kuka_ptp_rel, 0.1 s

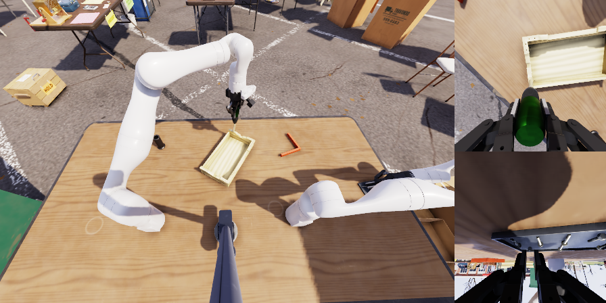R joints -90 77 -27 50 9 105 155, 187 -749 791, 5 76 -64, -100 7 0, 12. L joints 26 53 -41 49 31 86 75, 535 -68 979, -1 0 -100, -77 64 1, 33. Camera -90 -2 1573, 54 -2 -84, -3 -100 0

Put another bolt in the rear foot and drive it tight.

L: PTP_REL {A1 0.06, A2 -0.01, A3 0.01, A4 0.24, A5 0.00, A6 -0.20, A7 -0.18}
L: GRIP(0.0)
